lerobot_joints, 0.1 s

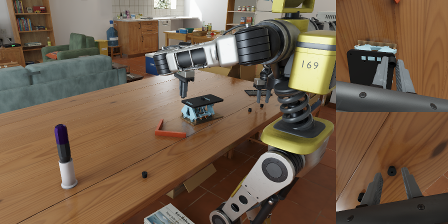R joints 89 93 -125 116 -107 58 68, 274 -424 37, 0 1 -100, -65 -76 0, 36. L joints 74 9 -82 76 -107 91 -45, 477 -1 124, 1 1 -100, 94 -34 1, 16. Torso joints 422. Base. Camera -296 889 520, 65 -66 -38, -71 -70 1
{"right_j1.pos": 88.7, "right_j2.pos": 92.6, "right_j3.pos": -124.8, "right_j4.pos": 115.5, "right_j5.pos": -107.2, "right_j6.pos": 57.7, "right_j7.pos": 67.9, "right_grip.pos": 33, "left_j1.pos": 73.6, "left_j2.pos": 9.4, "left_j3.pos": -82.1, "left_j4.pos": 75.5, "left_j5.pos": -107.3, "left_j6.pos": 91.0, "left_j7.pos": -44.9, "left_grip.pos": 14, "t1.pos": 422.3, "forward.pos": 0.0, "left.pos": 0.0, "turn_left.pos": 0.0}

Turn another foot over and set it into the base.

{"right_j1.pos": 88.7, "right_j2.pos": 92.6, "right_j3.pos": -124.8, "right_j4.pos": 115.5, "right_j5.pos": -107.2, "right_j6.pos": 57.7, "right_j7.pos": 67.8, "right_grip.pos": 33, "left_j1.pos": 72.9, "left_j2.pos": 9.2, "left_j3.pos": -82.5, "left_j4.pos": 75.1, "left_j5.pos": -108.0, "left_j6.pos": 89.9, "left_j7.pos": -45.0, "left_grip.pos": 10, "t1.pos": 422.3, "forward.pos": -0.2, "left.pos": -0.1, "turn_left.pos": 0.0}
